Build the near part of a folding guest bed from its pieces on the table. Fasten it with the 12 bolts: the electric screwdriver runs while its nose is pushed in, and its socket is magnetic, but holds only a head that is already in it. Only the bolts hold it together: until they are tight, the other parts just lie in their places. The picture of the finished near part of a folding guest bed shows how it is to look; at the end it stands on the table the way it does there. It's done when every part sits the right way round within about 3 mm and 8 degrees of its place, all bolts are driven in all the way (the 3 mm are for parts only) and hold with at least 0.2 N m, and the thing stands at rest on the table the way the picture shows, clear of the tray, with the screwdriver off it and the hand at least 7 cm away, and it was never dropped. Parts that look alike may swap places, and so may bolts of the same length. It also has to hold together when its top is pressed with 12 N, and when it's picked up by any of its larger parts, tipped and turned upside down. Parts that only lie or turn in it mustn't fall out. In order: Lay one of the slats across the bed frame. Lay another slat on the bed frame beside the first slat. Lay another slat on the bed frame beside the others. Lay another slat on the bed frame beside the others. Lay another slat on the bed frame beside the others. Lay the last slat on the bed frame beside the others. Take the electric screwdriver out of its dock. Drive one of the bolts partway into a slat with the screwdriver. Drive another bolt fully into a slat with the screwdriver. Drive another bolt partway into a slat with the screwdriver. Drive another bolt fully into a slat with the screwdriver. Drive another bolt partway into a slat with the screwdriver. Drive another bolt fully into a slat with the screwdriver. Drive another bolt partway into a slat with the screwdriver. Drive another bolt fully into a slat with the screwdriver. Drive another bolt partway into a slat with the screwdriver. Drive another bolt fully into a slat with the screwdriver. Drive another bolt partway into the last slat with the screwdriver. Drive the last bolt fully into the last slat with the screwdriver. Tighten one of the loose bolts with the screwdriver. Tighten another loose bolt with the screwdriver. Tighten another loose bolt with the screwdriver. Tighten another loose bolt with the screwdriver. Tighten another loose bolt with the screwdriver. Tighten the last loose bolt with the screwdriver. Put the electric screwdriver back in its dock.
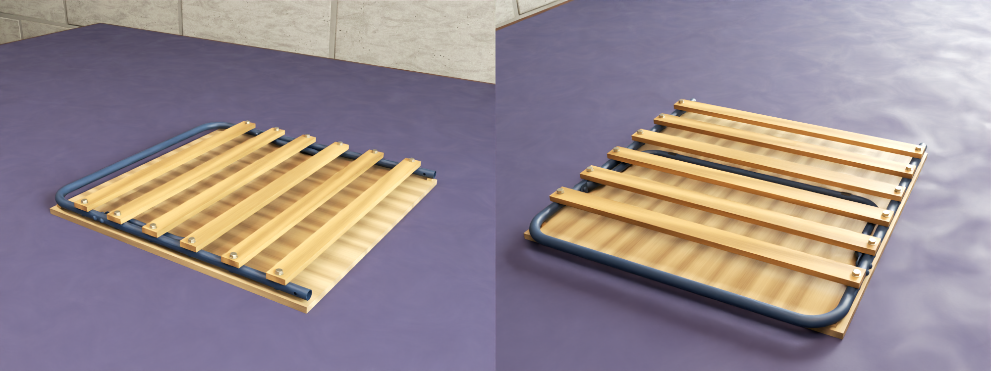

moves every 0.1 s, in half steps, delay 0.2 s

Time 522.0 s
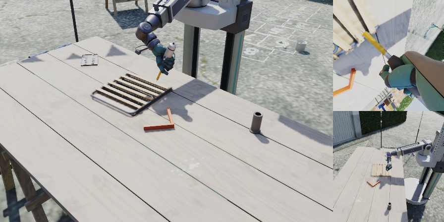C534 R506675590520537409579549537000t536565602i519531574m506529574r492526570l479527570e488633648

R516524484
R503520497l504501480
R500514500503498499500
R497508501
R497502501502500501500m499500498
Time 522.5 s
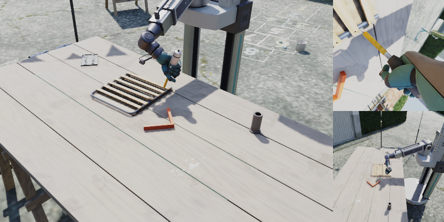C534 R513681584529537412578543545000t536565602i519531574m506529574r492526570l479527570e490640637

hold
R497498501502500501500
Rm500500498
R497498501502500501500
Rl503500480
hold
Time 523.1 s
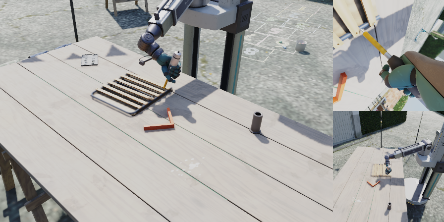C534 R513682584530538413578543545000t536565602i519531574m505529574r492526570l479527570e490641636

hold
Rm501500498
hold
hold
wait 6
Rl504501480
